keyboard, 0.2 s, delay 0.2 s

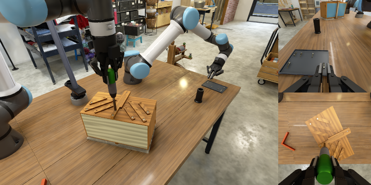R -112 272 504, 1 100 0, 70 -1 72, 31. L 518 575 1033, -58 53 -62, -73 0 69, 10. Camera 619, -1 57 82, 100 3 0

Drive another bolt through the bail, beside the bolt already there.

R> x10
